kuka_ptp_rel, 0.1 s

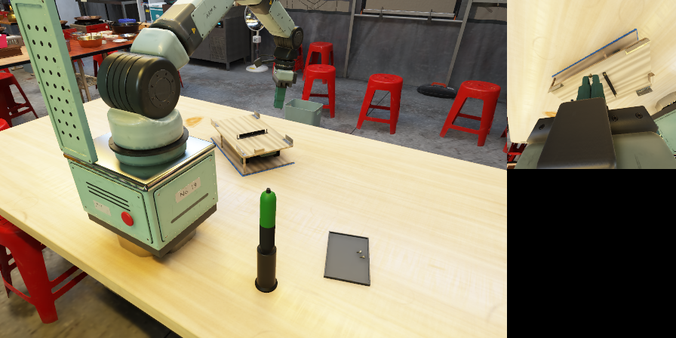R joints -3 56 -7 72 12 59 42, 577 -25 160, -11 7 -99, -77 -64 4, 6. Camera -430 -567 579, 72 46 -51, 54 -84 -1

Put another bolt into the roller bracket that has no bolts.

PTP_REL {A1 -2.60, A2 0.89, A3 -0.22, A4 -1.50, A5 -1.14, A6 -0.97, A7 0.70}
GRIP(0.0)
